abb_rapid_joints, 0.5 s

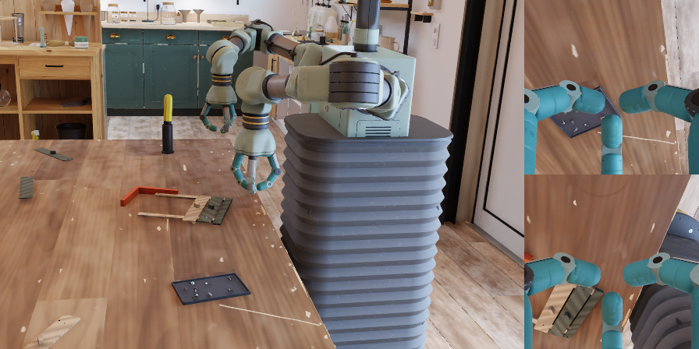R joints 114 62 -114 129 -113 97 52, 374 -291 174, 0 0 -100, -96 29 0, 22, tips 0 -19 133, 17 9 133, -16 10 133. L joints 118 62 -118 131 -111 95 -130, 365 290 175, 0 0 -100, -97 -23 0, 15, tips 0 16 133, 13 -7 133, -14 -8 133. Torso joints 321. Base. Camera 602 1644 644, -18 -94 -30, -98 17 4
T_ROB_R: MoveAbsJ [113.8,61.9,-114.2,129.2,-113.1,97.0,51.5], vmax, fine, tool0;
T_ROB_R: g_MoveTo 21.9;
T_ROB_R: Set_thumb [0.0,-18.9,132.6];
T_ROB_R: Set_index [16.5,9.5,132.7];
T_ROB_R: Set_middle [-16.1,9.7,132.6];
T_ROB_L: MoveAbsJ [117.5,61.6,-118.4,131.1,-111.3,94.5,-129.5], vmax, fine, tool0;
T_ROB_L: g_MoveTo 14.9;
T_ROB_L: Set_thumb [0.0,15.6,132.8];
T_ROB_L: Set_index [13.1,-7.4,132.8];
T_ROB_L: Set_middle [-13.6,-7.7,132.6];
Set_torso [320.6];
Set_base [0.0,0.0,0.0];

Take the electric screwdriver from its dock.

T_ROB_R: MoveAbsJ [113.8,62.4,-114.3,129.2,-113.1,97.0,51.2], vmax, fine, tool0;
T_ROB_R: g_MoveTo 22.0;
T_ROB_R: Set_index [17.0,10.1,132.7];
T_ROB_R: Set_middle [-16.8,9.3,131.9];
T_ROB_L: MoveAbsJ [117.5,61.3,-118.2,131.3,-111.3,94.5,-129.1], vmax, fine, tool0;
T_ROB_L: g_MoveTo 15.1;
T_ROB_L: Set_thumb [0.0,15.9,133.2];
T_ROB_L: Set_index [13.4,-7.4,133.0];
T_ROB_L: Set_middle [-13.6,-7.6,133.1];
Set_base [-22.9,-74.7,6.4];
